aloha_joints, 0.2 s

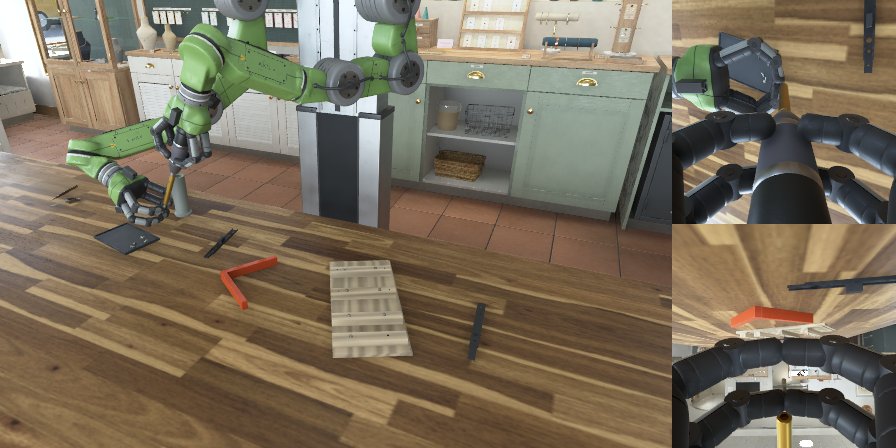R joints 31 -2 49 35 114 -147 -144, 457 -207 95, 0 88 -48, -100 0 0, 0, tips 18 -7 129, 18 6 129, -18 7 129, -18 -7 129. L joints -30 -12 88 37 64 -121 -12, 459 -134 247, 1 -45 -89, 0 89 -45, 12, tips 19 15 130, 18 -13 130, -18 -11 130, -18 14 131. Torso joints 726. Base. Camera 1195 603 589, -80 -39 -46, -43 90 -1
[-0.526, -0.202, 1.536, 0.651, 1.123, -2.115, -0.206, 0.09, 0.019, 0.015, 0.130, 0.018, -0.013, 0.130, -0.018, -0.011, 0.130, -0.018, 0.014, 0.131, 0.547, -0.033, 0.850, 0.613, 1.994, -2.573, -2.513, 0.00, 0.018, -0.007, 0.129, 0.018, 0.006, 0.129, -0.018, 0.007, 0.129, -0.018, -0.007, 0.129, 0.726, 0.000, 0.000, 0.000]

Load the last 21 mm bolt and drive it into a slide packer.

[-0.526, -0.202, 1.538, 0.650, 1.123, -2.118, -0.204, 0.00, 0.018, 0.010, 0.127, 0.020, -0.005, 0.125, -0.016, -0.006, 0.127, -0.016, 0.005, 0.126, 0.542, -0.045, 0.872, 0.613, 2.005, -2.579, -2.495, 0.00, 0.018, -0.005, 0.128, 0.018, 0.003, 0.127, -0.018, 0.003, 0.128, -0.018, -0.003, 0.127, 0.726, 0.000, 0.000, 0.000]
